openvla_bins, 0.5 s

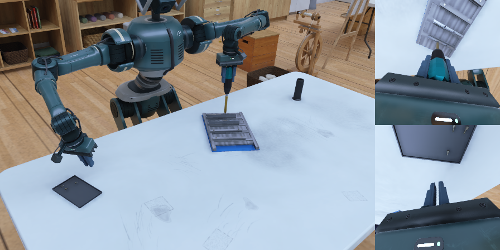R -349 133 1231, 17 66 73, -95 -8 29, 8. L 182 -206 1567, -2 87 50, -95 13 -28, 33. Base. Camera 1575, 3 -86 -50

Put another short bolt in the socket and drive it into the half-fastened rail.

101 159 124 119 163 173 21 128 128 128 128 128 128 1 128 128 128
